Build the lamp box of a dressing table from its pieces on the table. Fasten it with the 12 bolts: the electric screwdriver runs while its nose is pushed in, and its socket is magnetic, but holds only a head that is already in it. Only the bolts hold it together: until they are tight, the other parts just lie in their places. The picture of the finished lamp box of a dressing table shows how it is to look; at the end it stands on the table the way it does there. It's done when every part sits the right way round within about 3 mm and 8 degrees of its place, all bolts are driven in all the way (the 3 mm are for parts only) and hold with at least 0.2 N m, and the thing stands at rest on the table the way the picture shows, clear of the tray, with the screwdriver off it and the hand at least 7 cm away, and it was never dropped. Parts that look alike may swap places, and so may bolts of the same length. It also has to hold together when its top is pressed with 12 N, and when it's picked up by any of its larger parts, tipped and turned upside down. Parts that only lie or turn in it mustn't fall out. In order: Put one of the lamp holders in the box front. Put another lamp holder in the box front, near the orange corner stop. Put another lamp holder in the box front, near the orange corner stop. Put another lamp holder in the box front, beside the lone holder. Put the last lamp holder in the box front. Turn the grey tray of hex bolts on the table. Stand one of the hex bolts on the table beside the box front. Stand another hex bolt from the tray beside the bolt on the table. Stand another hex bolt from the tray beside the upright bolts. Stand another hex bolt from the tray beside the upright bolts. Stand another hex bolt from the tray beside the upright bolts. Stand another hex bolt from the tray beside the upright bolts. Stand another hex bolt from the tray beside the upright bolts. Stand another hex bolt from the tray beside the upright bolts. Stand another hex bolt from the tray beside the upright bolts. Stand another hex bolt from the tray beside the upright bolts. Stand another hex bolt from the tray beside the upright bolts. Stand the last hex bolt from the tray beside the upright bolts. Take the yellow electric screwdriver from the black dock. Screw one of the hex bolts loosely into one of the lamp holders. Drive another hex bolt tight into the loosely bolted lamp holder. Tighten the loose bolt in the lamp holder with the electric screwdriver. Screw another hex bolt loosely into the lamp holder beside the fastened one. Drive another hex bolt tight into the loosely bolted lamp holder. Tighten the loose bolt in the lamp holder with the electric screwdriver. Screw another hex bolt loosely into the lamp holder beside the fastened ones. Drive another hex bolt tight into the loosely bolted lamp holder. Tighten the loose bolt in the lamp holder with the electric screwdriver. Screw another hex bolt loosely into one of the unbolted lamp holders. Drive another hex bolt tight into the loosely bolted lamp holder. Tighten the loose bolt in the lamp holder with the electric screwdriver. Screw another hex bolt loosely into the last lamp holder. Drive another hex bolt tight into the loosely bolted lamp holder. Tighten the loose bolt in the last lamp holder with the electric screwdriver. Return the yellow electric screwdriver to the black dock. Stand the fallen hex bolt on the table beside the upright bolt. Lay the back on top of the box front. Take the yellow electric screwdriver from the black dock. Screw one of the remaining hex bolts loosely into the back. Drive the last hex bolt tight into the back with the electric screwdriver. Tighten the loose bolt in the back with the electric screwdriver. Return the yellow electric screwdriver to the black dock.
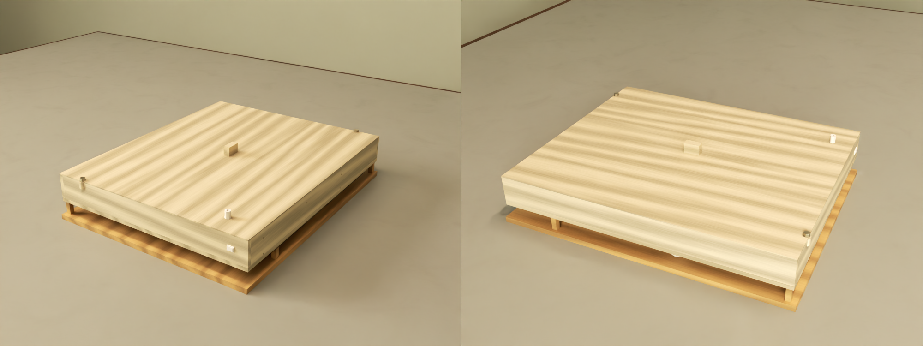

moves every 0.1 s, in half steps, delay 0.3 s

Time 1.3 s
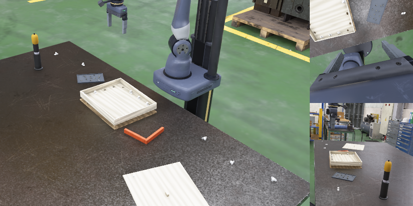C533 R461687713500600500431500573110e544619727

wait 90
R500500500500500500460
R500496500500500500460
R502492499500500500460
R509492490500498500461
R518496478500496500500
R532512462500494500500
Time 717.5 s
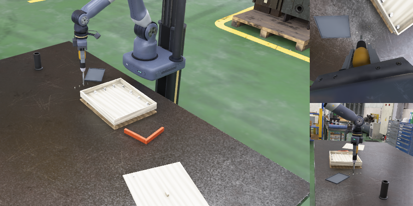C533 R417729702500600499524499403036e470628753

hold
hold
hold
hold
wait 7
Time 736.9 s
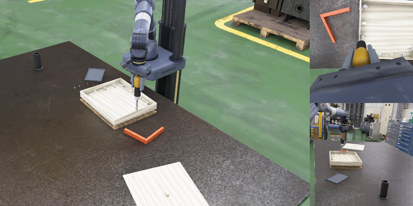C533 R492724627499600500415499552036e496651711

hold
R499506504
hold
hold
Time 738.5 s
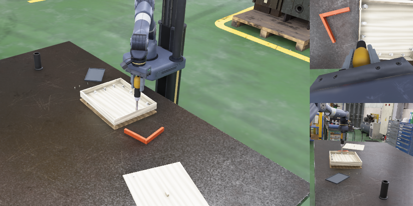C533 R492725627499600500414499552036e496651711

hold
hold
hold
hold
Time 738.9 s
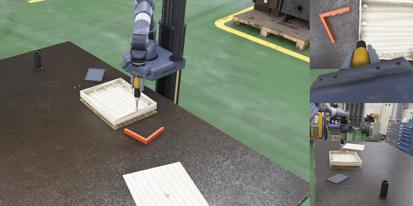C533 R492725627499600500415499552036e496651711

hold
R500504502
R500500502
R500498502
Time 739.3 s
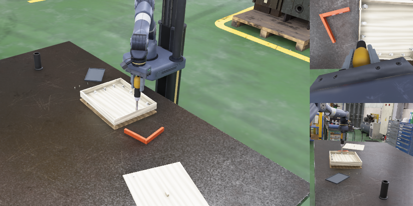C533 R492725627499600500415499552036e496651711

R500496502
R501496504
R501498504500494500500
R501496504500490500500
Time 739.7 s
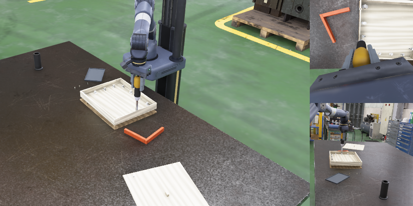C533 R492724627499600500415499552036e496651710

R500496502500494498500
R500494502
R501492502
R501490502
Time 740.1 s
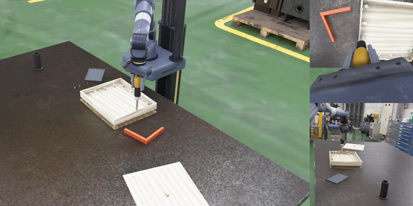C533 R493724627499600500412499548036e496651711

hold
hold
hold
hold
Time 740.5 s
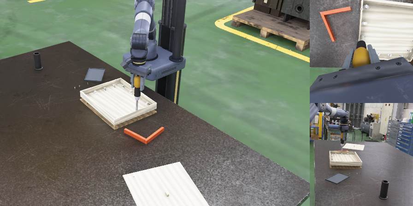C533 R493723627500600500412499548036e496651711

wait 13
R500486502
R499476504
R496478509
R490486514
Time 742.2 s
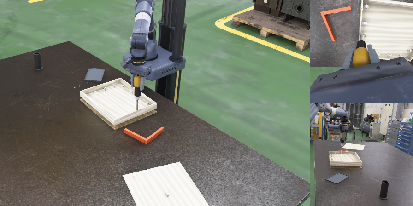C533 R493723627500600500412500548036e496651711

R486492517
R486496517
R491498512
R496504507
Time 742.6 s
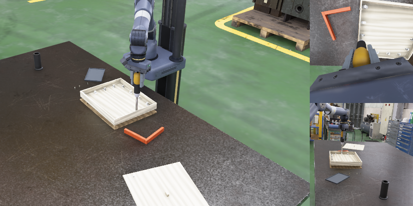C533 R492720628500600500412500548036e496649712

R499506504
R500506502
R500504502
R500504502
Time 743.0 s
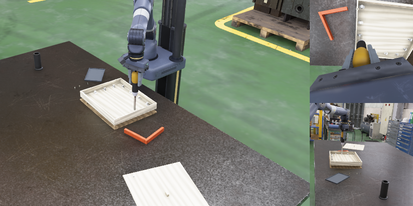C533 R490720631500600500412500548036e495648714

R500502502
R501502502
R501502504
R501502504
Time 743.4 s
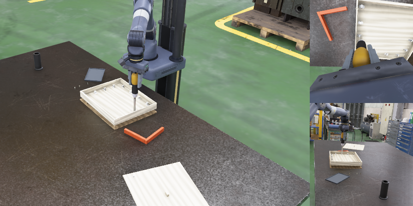C533 R489722630500600500412500548036e495648714

R500506502
R500508502
R500508502
hold
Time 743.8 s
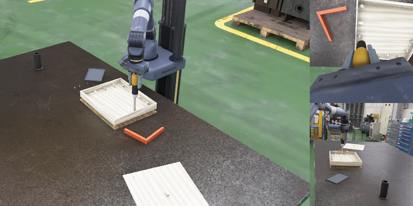C533 R490723631500600500412500548036e495648714

hold
hold
hold
hold
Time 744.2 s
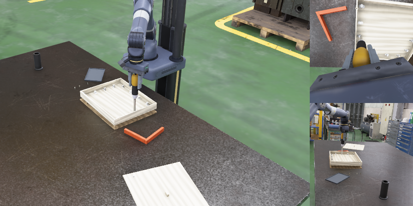C533 R490724630500600500412500548036e495648713

hold
hold
hold
hold
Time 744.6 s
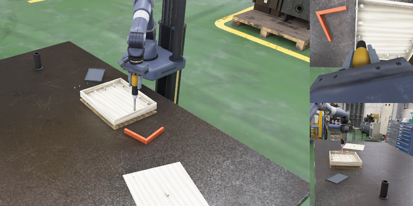C533 R490724630500600500412500548036e495648713

hold
hold
hold
hold
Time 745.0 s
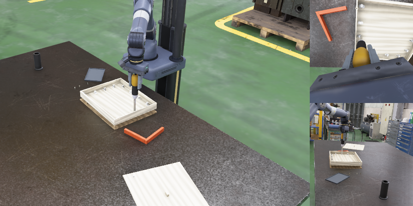C533 R490724630500600500412500548036e495648713

hold
hold
hold
hold
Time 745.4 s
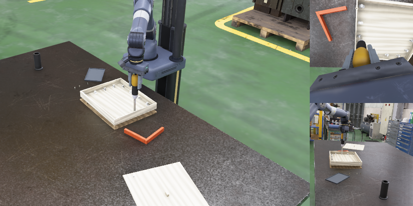C533 R490724630500600500412500548036e495648713

R500504502
R500508502
hold
R500508502
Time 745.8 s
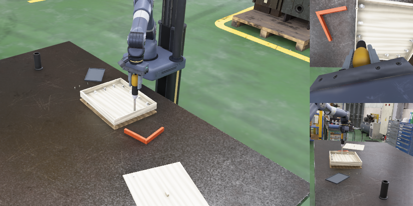C533 R490724630500600500412500548036e495648713

hold
hold
hold
hold
